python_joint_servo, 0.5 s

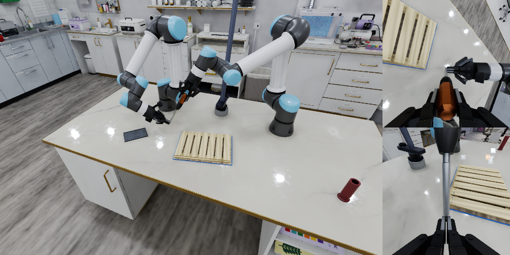R joints -19 2 131 90 59 28, 364 -254 102, -38 68 -63, 87 49 1, 2. L joints 53 6 109 145 87 -96, 305 -152 264, 26 -43 -86, 43 -75 50, 29. Camera 1223 292 805, -73 -32 -60, -39 92 -3
right.servo_j([-0.338, 0.028, 2.290, 1.564, 1.034, 0.494])
right.gripper.move(0.002)
left.servo_j([0.928, 0.099, 1.905, 2.528, 1.520, -1.676])
left.gripper.move(0.029)

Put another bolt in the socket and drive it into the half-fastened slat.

right.servo_j([-0.339, 0.025, 2.286, 1.550, 1.031, 0.491])
right.gripper.move(0.000)
left.servo_j([0.927, 0.102, 1.913, 2.550, 1.517, -1.676])
left.gripper.move(0.010)
